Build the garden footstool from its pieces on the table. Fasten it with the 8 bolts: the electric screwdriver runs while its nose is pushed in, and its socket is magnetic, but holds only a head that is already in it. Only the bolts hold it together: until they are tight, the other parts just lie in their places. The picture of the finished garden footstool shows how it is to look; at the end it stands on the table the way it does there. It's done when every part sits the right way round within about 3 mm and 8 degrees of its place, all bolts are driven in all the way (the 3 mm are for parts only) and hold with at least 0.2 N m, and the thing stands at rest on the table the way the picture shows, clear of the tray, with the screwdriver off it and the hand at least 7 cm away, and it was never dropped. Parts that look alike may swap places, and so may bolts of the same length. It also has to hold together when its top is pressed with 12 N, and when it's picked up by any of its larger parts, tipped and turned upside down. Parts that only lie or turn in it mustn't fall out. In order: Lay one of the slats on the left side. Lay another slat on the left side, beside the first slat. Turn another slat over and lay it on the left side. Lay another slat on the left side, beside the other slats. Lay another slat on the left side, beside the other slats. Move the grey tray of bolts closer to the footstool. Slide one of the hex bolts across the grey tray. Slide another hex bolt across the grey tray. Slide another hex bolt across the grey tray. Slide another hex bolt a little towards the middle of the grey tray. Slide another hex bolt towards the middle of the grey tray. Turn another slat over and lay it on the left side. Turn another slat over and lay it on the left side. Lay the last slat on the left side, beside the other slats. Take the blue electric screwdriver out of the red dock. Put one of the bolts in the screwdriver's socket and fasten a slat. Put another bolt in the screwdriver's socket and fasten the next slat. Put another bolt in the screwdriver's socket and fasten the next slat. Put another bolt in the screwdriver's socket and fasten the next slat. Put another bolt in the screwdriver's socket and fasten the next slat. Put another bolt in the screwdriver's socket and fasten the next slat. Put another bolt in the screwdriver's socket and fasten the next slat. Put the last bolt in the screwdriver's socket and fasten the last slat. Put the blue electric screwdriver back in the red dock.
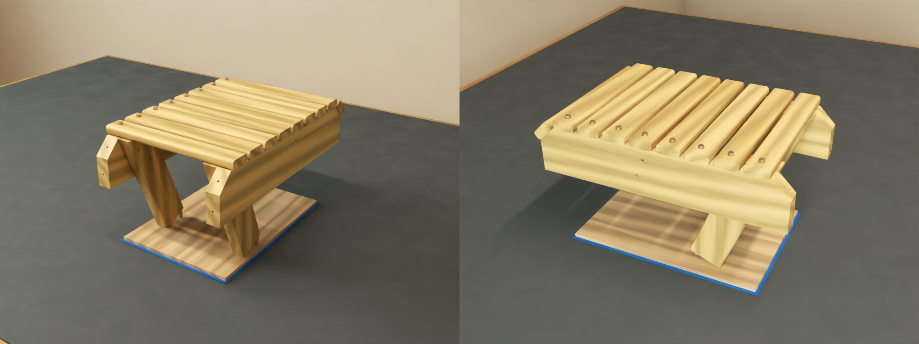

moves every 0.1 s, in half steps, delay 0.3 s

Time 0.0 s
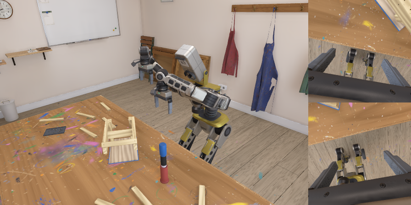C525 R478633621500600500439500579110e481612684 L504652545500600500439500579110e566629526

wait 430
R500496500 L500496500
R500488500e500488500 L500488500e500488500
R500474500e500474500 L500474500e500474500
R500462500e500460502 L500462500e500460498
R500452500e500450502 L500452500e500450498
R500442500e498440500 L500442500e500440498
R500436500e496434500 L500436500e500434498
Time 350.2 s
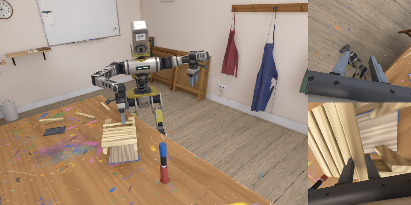C525 R442674547505595469487531594027e394623620 L563650637500600500442500418046e593614700

R500506498
R498506498
R498504500
hold
hold
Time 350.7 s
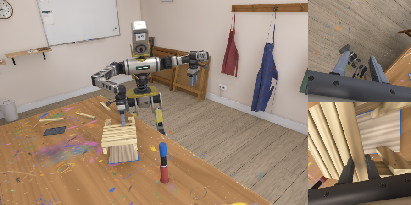C525 R442676546505594467487533594027e393624620 L563650637500600500442500418046e593614700

hold
hold
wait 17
R500502498498502498500
hold
hold
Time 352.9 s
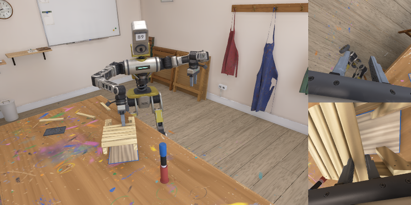C525 R442676546505594467487533594027e393624620 L563650637500600500442500418046e593614700

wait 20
R498502500502504500500
hold
hold
hold
hold
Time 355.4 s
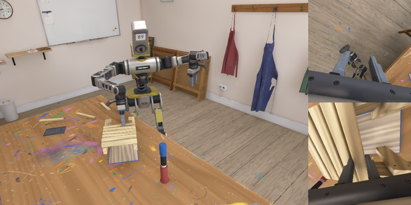C525 R442676546504594467488533594027e393624620 L563650637500600500442500418046e593614700

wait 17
R500502500500500498500
R500504500500500496500
hold
hold
R500504498500500498500
hold
hold
hold
hold
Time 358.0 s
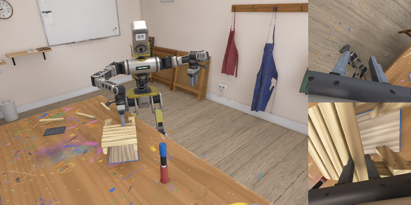C525 R442676546506594467489533594027e392624620 L563650637500600500442500418046e593614700

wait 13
R500504500500500498514
R500500500500500498510
hold
R502496500
hold
hold
hold
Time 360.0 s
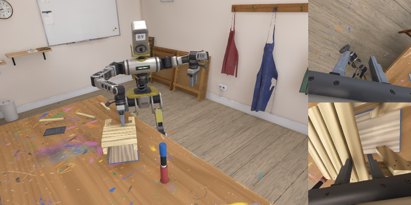C525 R442676546506594467489533594037e392625620 L563650637500600500442500418046e593614700

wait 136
R500498500
R498488500
R492476503
R469470516502500502500
R442472530506498502500
R418480538506498502500
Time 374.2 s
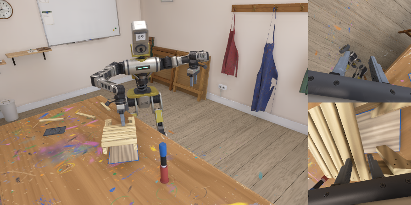C525 R441674546507594467489534594037e392624620 L563650637500600500442500418046e593614700

R407492541506500502500
R403502545508500501500
R401506545508498501540e425496547
R401510543508498501540
R403512543508498501540
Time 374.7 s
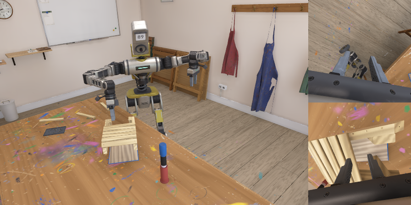C525 R423669555505596471488529595037e377622626 L563650637500600500442500418046e593614700

R403516545508500503533
R403518547508500501500
R405518547508498501500
R407518545506498502500
R409520545506498502500
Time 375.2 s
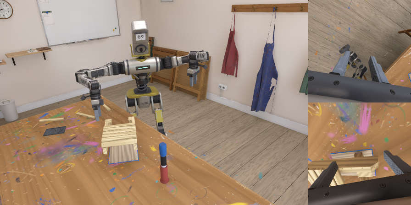C525 R397673567504597478486523596110e359622640 L563650637500600500442500418046e593614700

R405522545508500501500
R403522545508500503500
R403520545508500503500
R405520545506498502500
R407522545506498502500
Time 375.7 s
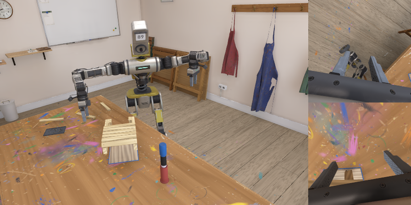C525 R371678579503599484485516598110e347625655 L563650637500600500442500418046e593614700

R407524545508498501500
R405524547508500501500
R405524547506500502500
R407524545506500502500
R409528543506498502500
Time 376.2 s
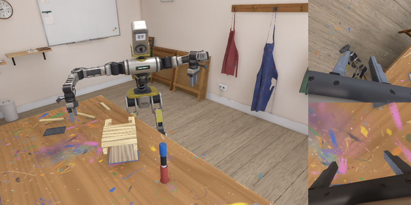C525 R346684591502600491483510598110e341626668 L563650637500600500442500418046e593614700

R409532543506498504500
R411534542506500504500
R417534540506500502500
R430532533506498502500
R450530524
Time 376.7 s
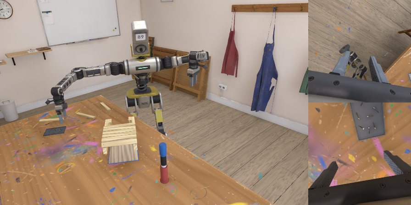C525 R321691603501600496482504598110e339626674 L563650637500600500442500418046e593614700

R471526514502500502500
R486520507
hold
R498504500
hold
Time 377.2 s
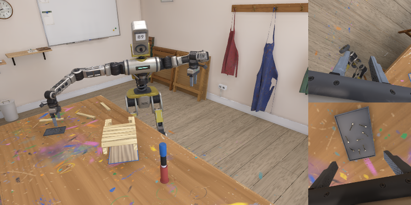C525 R307699610500600500481500598110e340627672 L563650637500600500442500418046e593614700

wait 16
R500504500
R500512500
R500526500
R502542500e505500484
R502550500
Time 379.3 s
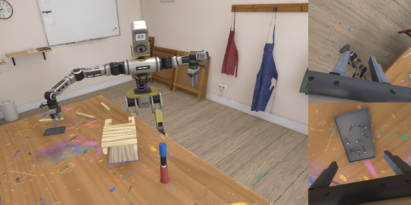C525 R307700610500600500481500598110e340628672 L563650637500600500442500418046e593614700

R500552500
R500548498
R500538498
R500526500
R500516500
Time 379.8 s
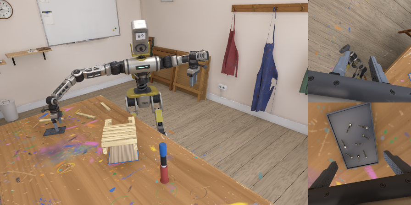C525 R307711610500600500481500598110e342629667 L563650637500600500442500418046e593613700

R500508500
hold
R500500500500500500460
hold
hold
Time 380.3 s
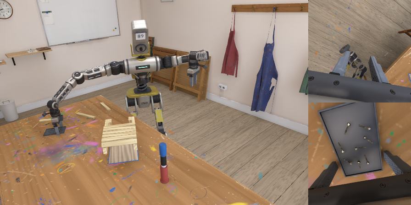C525 R307718610500600500481500598110e343632664 L563650637500600500442500418046e593613700

hold
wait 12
R500494500
R500486500
R504470500500498500500
R510456499500494502500
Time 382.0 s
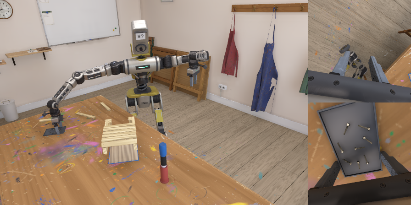C525 R307718610500600500481500598096e343632664 L563650637500600500442500418046e593613700

R530446498500486502500
R544448497498478502500
R558460496498472500500
R566470497500470500500
R570478497500468500500
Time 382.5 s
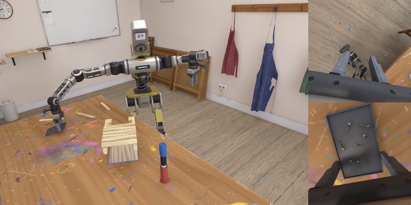C525 R311709610500600500474500597096e341629669 L563650637500600500442500418046e593613700

R570482499500468502500
R570486501500468502500
R572490499498466500500e497504512
R572492499498466500500
R576496495500464500500
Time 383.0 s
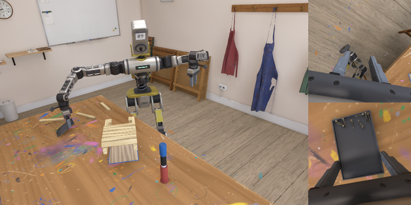C525 R329704609500600501448499585096e339626676 L563650637500600500442500418046e593613700

R574498495500466500500
R574504497500466500500
R574508497500466498500
R574512497500466496500
R568516497500470496500
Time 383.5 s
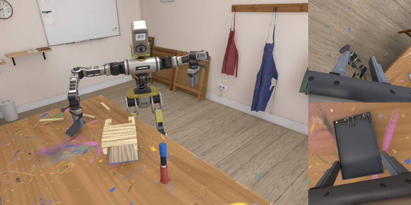C525 R348704609499600500425499566096e339626677 L563650637500600500442500418046e593614700

R560518500500472496500e506502475
R550520498500476498500
R542524499500480498500
R530526500500486498500
R522524500502490496500
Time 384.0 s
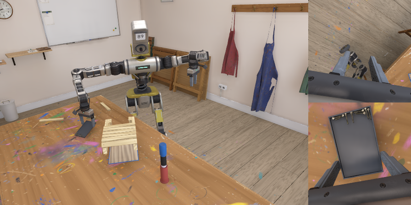C525 R365708608499600500409499542096e340628671 L563650637500600500442500418046e593613700

R512522501502494496500e505502484
R506518498500496498500
R502512498
R500508498
hold
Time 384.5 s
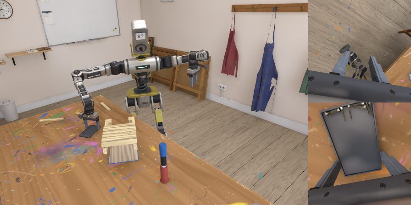C525 R371716608499600500406499534096e342629666 L563650637500600500442500418046e593613700

hold
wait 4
R500508498500498498514
hold
hold
hold
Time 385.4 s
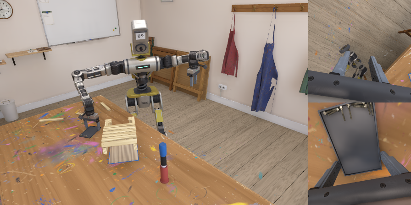C525 R371717608499600500406499533101e342629665 L563650637500600500442500418046e593613700

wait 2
R498494502
R498480502
R500460502
R502442502
R502436500
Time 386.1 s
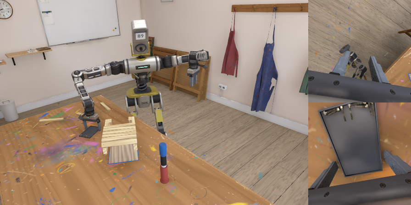C525 R371717608500600500405500533110e342630665 L563650637500600500442500418046e593613700

R502438498
R500452498
R500470498
R500484500
hold
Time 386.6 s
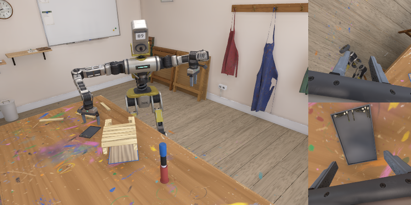C525 R371703608500600500405500533110e341627670 L563650637500600500442500418046e593613700

hold
hold
hold
hold
hold
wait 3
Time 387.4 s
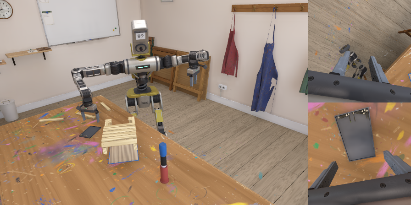C525 R371699608500600500406500533110e340626671 L563650637500600500442500418046e593613700

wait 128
R500500498500500500497
R497502492
R493506482500500500497
R484514467
R477520454500502500497
R472522444
R470524438500500500497
R472526438
